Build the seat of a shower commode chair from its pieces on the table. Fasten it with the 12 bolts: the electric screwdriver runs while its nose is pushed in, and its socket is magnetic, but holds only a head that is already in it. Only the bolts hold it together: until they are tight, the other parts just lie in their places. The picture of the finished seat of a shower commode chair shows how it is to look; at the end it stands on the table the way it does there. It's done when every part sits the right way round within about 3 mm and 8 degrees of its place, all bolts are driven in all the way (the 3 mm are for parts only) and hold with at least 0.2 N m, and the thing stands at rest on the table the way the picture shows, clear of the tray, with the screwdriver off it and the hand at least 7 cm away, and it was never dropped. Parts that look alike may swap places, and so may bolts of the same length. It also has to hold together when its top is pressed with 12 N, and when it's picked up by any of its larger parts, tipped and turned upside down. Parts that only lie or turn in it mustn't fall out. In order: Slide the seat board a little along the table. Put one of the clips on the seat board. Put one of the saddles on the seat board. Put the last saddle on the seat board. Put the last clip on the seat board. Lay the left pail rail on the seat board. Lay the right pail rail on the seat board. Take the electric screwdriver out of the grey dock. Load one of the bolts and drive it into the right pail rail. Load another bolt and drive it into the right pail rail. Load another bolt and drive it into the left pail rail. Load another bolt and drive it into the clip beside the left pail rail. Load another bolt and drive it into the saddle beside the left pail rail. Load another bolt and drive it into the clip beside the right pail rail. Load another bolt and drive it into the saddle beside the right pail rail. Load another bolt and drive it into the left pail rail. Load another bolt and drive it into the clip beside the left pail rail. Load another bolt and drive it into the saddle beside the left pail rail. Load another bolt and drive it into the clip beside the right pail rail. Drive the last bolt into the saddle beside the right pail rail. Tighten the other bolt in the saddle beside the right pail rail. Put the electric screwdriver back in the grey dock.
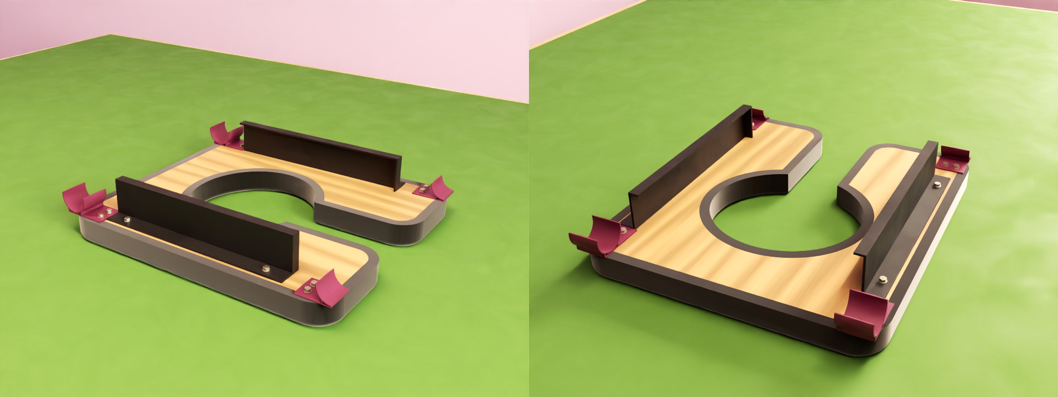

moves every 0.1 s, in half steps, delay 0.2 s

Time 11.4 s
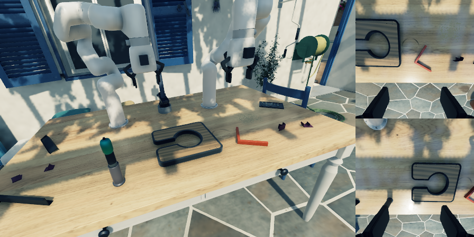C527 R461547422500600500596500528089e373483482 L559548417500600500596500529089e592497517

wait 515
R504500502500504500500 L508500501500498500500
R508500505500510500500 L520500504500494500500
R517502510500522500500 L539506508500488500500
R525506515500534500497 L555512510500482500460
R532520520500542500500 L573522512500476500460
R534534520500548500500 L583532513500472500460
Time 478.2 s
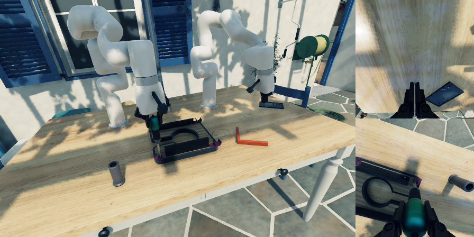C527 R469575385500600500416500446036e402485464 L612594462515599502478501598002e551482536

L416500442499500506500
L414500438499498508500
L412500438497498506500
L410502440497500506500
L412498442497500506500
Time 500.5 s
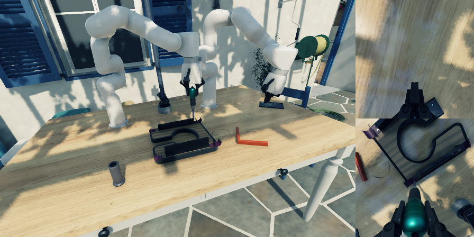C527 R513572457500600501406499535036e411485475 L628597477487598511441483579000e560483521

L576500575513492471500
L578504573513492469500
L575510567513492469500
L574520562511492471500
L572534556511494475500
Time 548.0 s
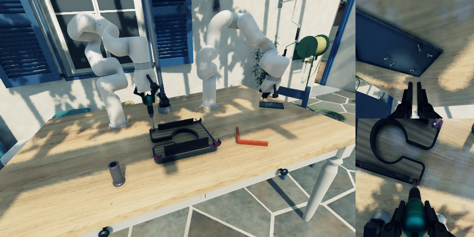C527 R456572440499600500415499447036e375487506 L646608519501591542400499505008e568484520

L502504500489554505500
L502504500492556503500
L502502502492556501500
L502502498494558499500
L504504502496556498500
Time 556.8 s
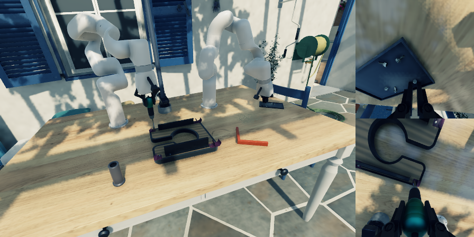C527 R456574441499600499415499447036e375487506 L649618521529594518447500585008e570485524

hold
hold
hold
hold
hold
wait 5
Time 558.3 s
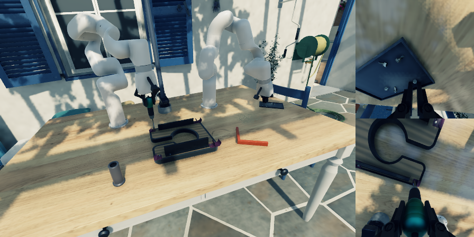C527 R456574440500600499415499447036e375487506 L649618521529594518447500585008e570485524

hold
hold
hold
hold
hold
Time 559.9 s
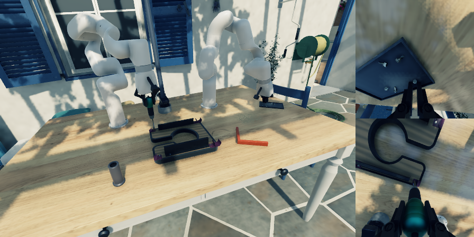C527 R456574440500600499415499447036e375487506 L649618521529594518447500585008e570485524

hold
L500502500500500500492
R500500500
hold
R500504502
R498506502
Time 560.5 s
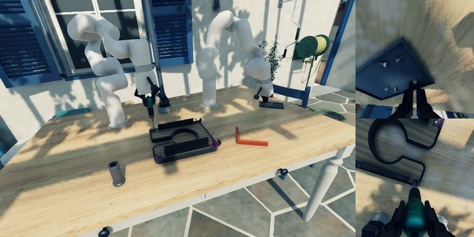C527 R456574440499600499415499447036e375487506 L649618521529594518447500585003e570485523

R498508502
R498510502
hold
R498508502
hold
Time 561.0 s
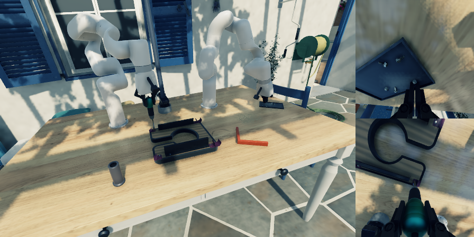C527 R456575441499600499415499447036e375487506 L649618521529594518447500585002e570485523

R498510502
L500500500
L500496500
L498486498
L498472496
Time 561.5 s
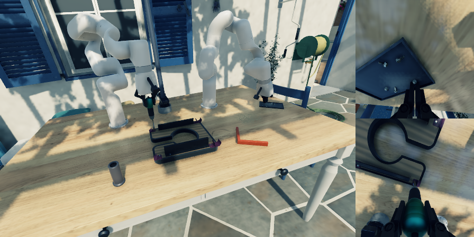C527 R456575441499600499415499447036e375487506 L649618521528594518447500585002e570485524

L495456489500500502500
L490440481500502504500
L483428468497502506500
L475430455497502510500
L470444440499504512500
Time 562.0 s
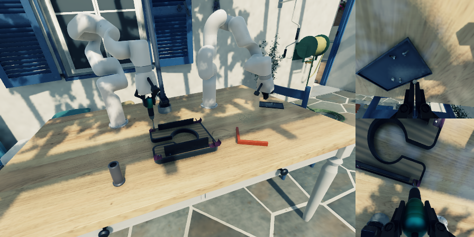C527 R456575441499600499415499447036e375487506 L647604516527595516448500585002e556482530

L470456426496504514500
L465474414496504516500
L464488405496504514500
L461498401496504514500
L456500407494504513500
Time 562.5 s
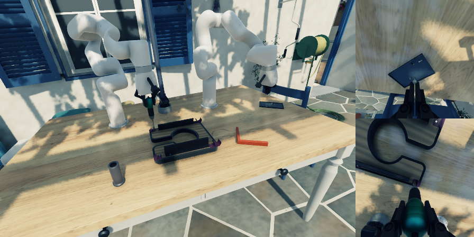C527 R456575441500600499416499447036e375487506 L639595499517598513451497587002e549482532

L446500409495504511500
L439500417495504511500
L430500422497504510500
L426498425497502508500
L422498425495502508500
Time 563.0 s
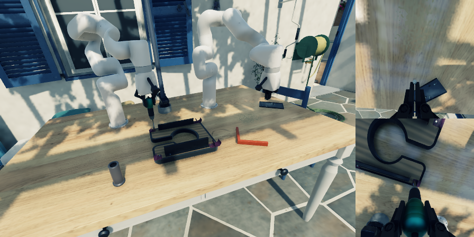C527 R456575441500600499415499447036e375487506 L623595473506599508455495589002e551481529

L421500429495502509500
L423500429497502510500
L423502429497502508500
L421502433497504508500
L418502437495504508500
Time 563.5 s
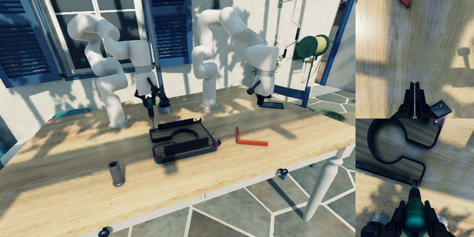C527 R456575441500600499415499447036e375487506 L604594455500600506457495590002e550481526

L413500446495502508500
L410500460495502508500
L403500471495504509500
L396500480497502510500
L397500487497502508500
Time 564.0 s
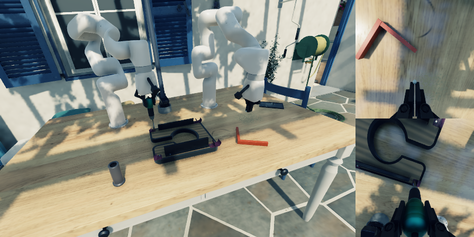C527 R456575441500600499415499447036e375487506 L580595440493600502460495591002e549482525

L395498486497504508500
L395500488497502508500
L395498486495502508500
L394500490495504509500e485500506
L394500492495504509500
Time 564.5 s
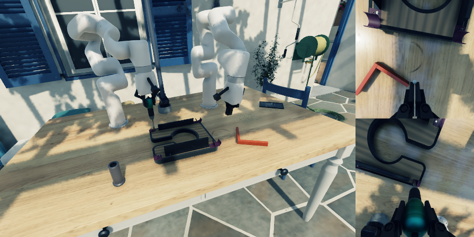C527 R456575441500600499415499447036e375487506 L552594436487599500462495592002e546481528

L397502501495502509500
L396500511495504511500
L403500521495504511500
L402500527492504513500
L400502533492504515500
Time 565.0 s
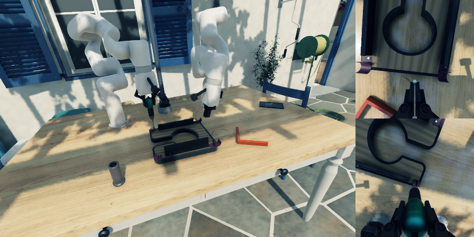C527 R456575441500600499415499447036e375487506 L523594437478597496466496594002e543482530

L400500531492504515500
L409506526492504513500
L415516523492504513500
L436524513493504511500
L457528505495504508500
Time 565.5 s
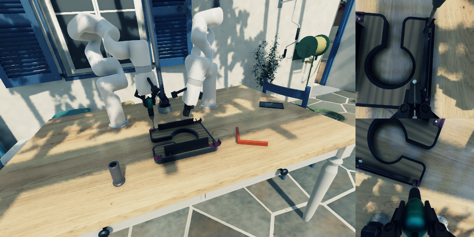C527 R456575441500600499415499447036e375487506 L497595444466594491470499595002e542482533

L478528502498500504500
L490524501498500502500
L498516500
L502510500
L500506500
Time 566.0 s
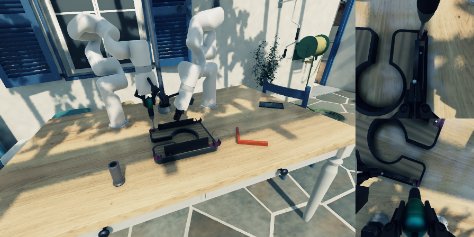C527 R456575441500600499415499447036e375487506 L489602446461591488472500596002e542482525

hold
hold
hold
hold
hold
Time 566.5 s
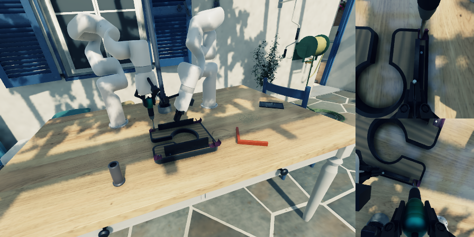C527 R456575441500600499415499447036e375487506 L489603446461591488471500596002e542482525

hold
R498504502
R498502502
R498500500
R500498500
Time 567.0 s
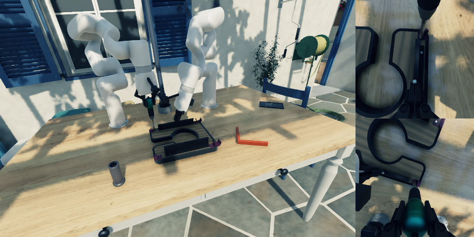C527 R456575441500600499415499447036e375487506 L489603446461591488471500596002e542482525

R500494500
R500490500
R500488500
R500486500
R500492500
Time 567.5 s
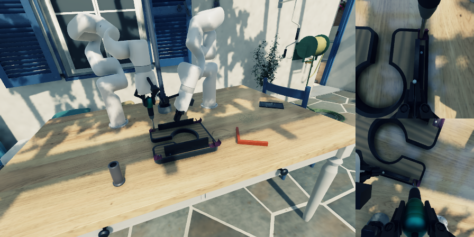C527 R456574441500600499416499446036e375487506 L489603446461591488471500596002e542482525

hold
hold
hold
hold
hold
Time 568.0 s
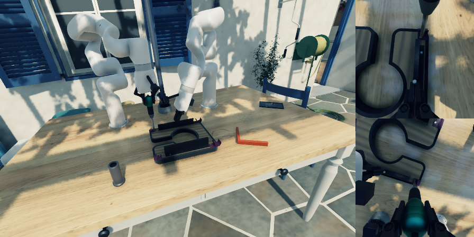C527 R456573441499600500415499447036e375487506 L489603446461591488471500596002e542482525

hold
hold
hold
hold
hold
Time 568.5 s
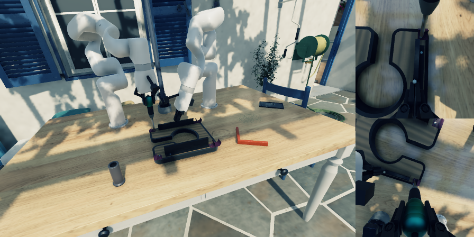C527 R456573441499600500415499447036e375487506 L489603446461591488471500596002e542482525

hold
hold
hold
hold
hold
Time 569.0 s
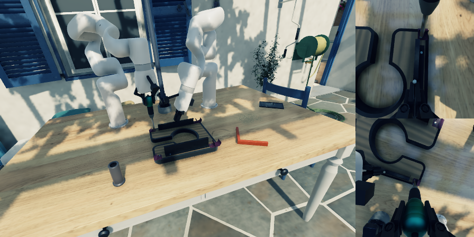C527 R456573441499600500415499447036e375487506 L489603446461591488471500596002e542482525

hold
hold
hold
hold
hold
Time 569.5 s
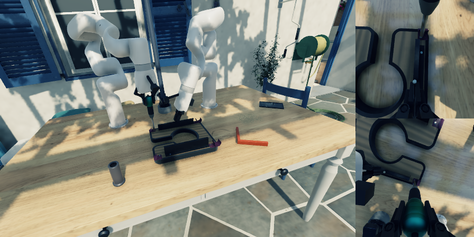C527 R456573441499600500415499447036e375487506 L489603446461591488471500596002e542482525

hold
hold
hold
hold
hold
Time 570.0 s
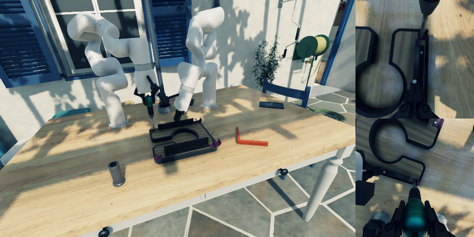C527 R456573441499600500415499447036e375487506 L489603446461591488471500596002e542482525

hold
hold
hold
hold
hold
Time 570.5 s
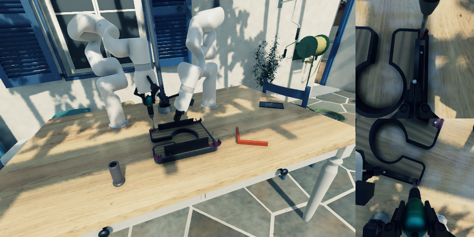C527 R456573441499600500415499447036e375487506 L489603446461591488471500596002e542482525

hold
hold
hold
hold
hold
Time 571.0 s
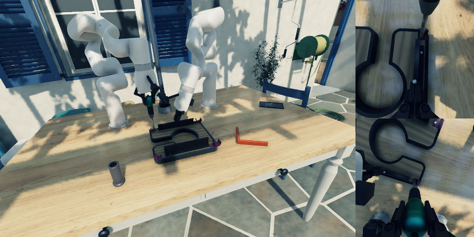C527 R456573441499600500415499447036e375487506 L489603446461591488471500596002e542482525

hold
hold
hold
R500496500 L502504500
R500490500 L502500500
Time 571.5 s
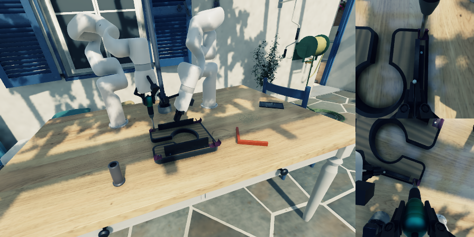C527 R456573441499600500415499447036e375487506 L489603446461591488471500596002e542482525

R500480502 L502492500
R500464504 L509482495500500504500
R501448506 L519474488497500508500
R511438505500498500500 L538478482496500514500
R526440503500496500500 L553482476496500518500
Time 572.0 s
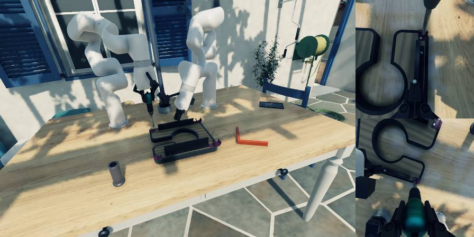C527 R456564442500600499416499446036e373488508 L492599444458590487472501596002e542482528

R547450493500494500500 L570488468495500524500
R566462485500492500500 L577494462493500527500
R581472479502490500500 L583498459493500529500
R593476476500488500500 L585498459491500529500
R595480474500488500500 L585498459491500529500
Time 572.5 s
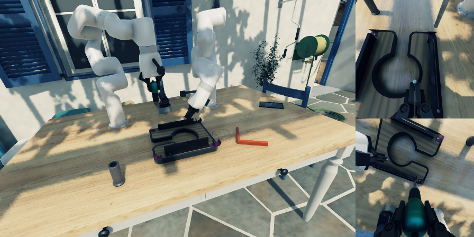C527 R469554439500600500419500441036e381484499 L509596436440578482472500596002e546482526

R595482474500488500500 L583498463493500529500
R598482473500488498500 L578496464493500527500
R595482474498488498500 L566498469493500523500
R595480476498488498500 L547500477496500518500
R595480476500488500500 L532498483499500512500
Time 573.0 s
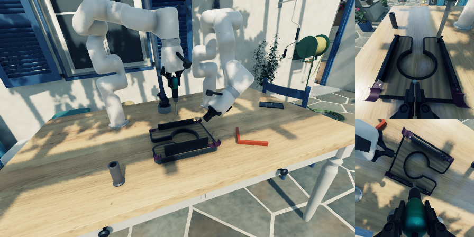C527 R495549432499600500426499433036e400482479 L530596426423559477471500596002e553484511

R593484476500488500500 L515498492499500506500
R589486478498488498500 L506500497
R579492481498490498500
R572496484500492498500
R558502486500492500500
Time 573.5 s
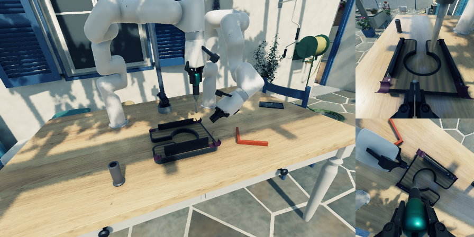C527 R519546426500600499434499425036e419490462 L534595424420555476471500596002e555485507

R546502487
R531502491500496498500
R519502494
R510500499
hold
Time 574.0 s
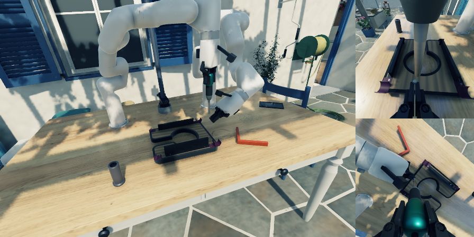C527 R530547423500600500437500422036e430498456 L534595424420555476471500596002e555485507

R500498498498500500500
R498496498
hold
hold
hold
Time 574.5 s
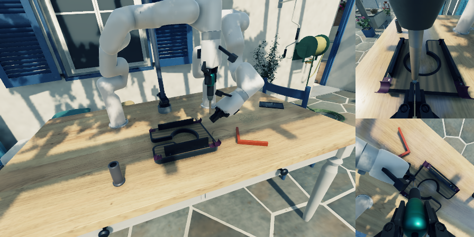C527 R530547423500600499437499422036e430498457 L534595424420555476471500596002e555485507

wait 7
L500498500
L500490500
L500482500
L502482500
L502486500
L500490500
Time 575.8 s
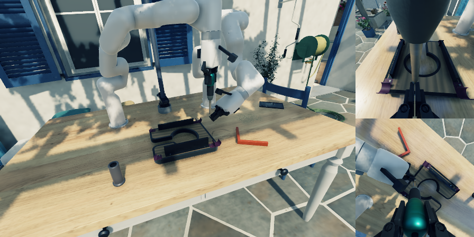C527 R530547423500600499437499422036e430498457 L534593424420555476471500596002e555484509

L500492498
L500494500
L500494500
hold
hold
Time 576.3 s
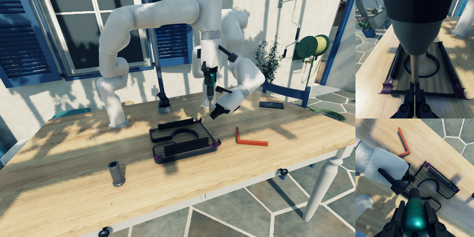C527 R530547423500600499437499422036e430498457 L534590424420555476471500596002e554484511

L500498500
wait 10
L500498498500500502500
R500500500500518500500
R502500502500542500500
R502500502500554500500
R500500502500556500500
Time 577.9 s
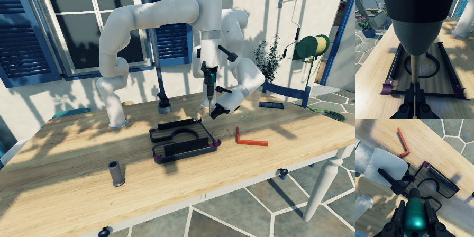C527 R530547423500600499430499428036e431498457 L534590424420555476471499596002e554484510

R500498500502556500500
R500498500502552500500
R500498500500536500500
R500498502500514500500
R500498500
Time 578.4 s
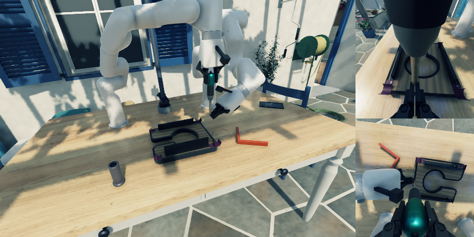C527 R531547423499600499404499473036e431498458 L534590424420554476471500596002e554484510

hold
hold
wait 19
L500500500500500500514
hold
hold
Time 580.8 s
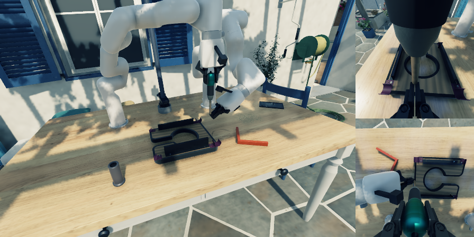C527 R531547423499600499404499473036e432499458 L534590424420554476471499596002e554484510

L504498502
R498498498 L509496505500500498489
R499498494 L521492508
R494498485 L535490514505500494500
R487500468 L556494520509498489500
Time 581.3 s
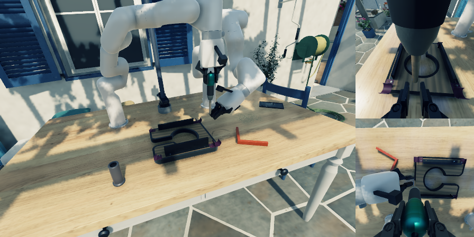C527 R530547423499600499404499473036e432499458 L537589425420555476471500596019e554484512

R481504450 L574500526514496485500
R478514429 L587508534516496482500
R475526421502500500500 L593514532519496478500
R471538416 L601518529521496474500
R476546429 L602518527521496474493
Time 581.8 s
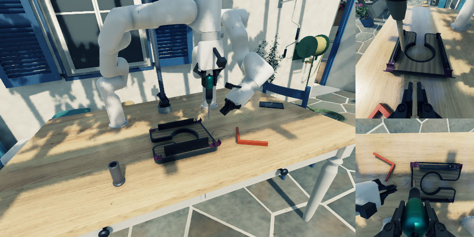C527 R525550408499600500404499474036e431500453 L556590432430568481467493594008e555483516

R482554448 L600516527519496476500
R485554468 L597516531519494476500
R490554485 L599512535517494476500
R494546499 L594510539517494476500
R497536506 L595510547517494476500
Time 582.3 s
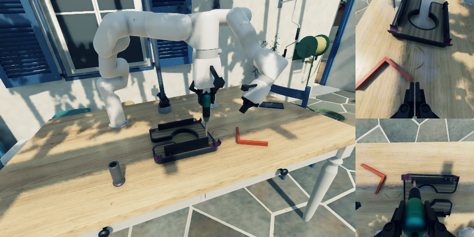C527 R521565395499600500404499474036e429501449 L583594441448585491460485590000e558483515

R497524506 L589508550517496478500
R500512504 L589508554515494477500
R500506502 L584506558515494475500
L580504563515494475500
R500500502 L575500571515494475500
